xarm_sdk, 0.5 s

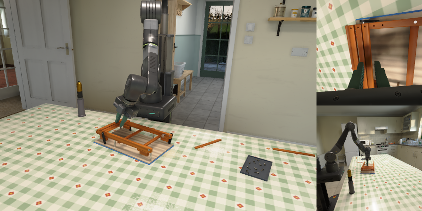R 501 22 87, -11 -43 -90, 21 87 -44, 20. Base. Camera 1382 530 504, -89 -32 -31, -35 94 3
arm.set_servo_cartesian([501.5, 21.7, 87.1, -153.9, -0.3, 166.7])
arm.set_gripper_position(158)
base.move(0.0, 0.0, 0.0)

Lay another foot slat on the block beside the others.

arm.set_servo_cartesian([502.7, 30.6, 139.0, -153.9, -0.2, 166.7])
